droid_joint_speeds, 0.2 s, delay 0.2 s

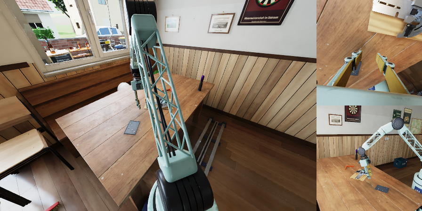R joints 38 43 94 -2 64 20, 588 -444 857, -29 19 -94, -81 -56 14, 60. Torso joints 12. Base. Head -56 37. Camera 28 138 1456, 45 -67 -60, -83 -56 0

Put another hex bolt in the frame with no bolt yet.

[-0.24, 0.32, -0.19, 0.02, 0.78, -0.38, 0.66, 0.000, 0.000, 0.000, 0.00, 0.00, 0.00]
